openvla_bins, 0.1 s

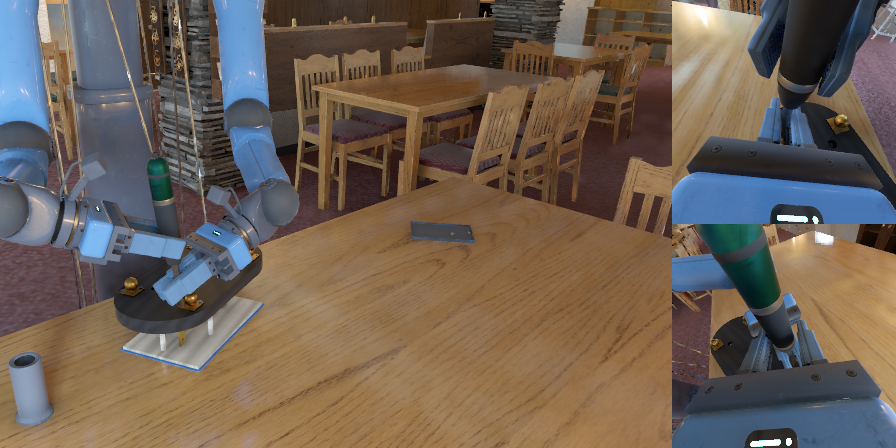R -236 24 864, 80 20 56, 47 38 -80, 37. L -244 97 887, -66 60 -46, -70 -25 67, 14. Base. Camera 573, 3 -92 -38

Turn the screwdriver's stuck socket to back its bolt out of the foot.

128 128 127 130 127 130 100 128 128 128 129 123 127 1 128 128 128
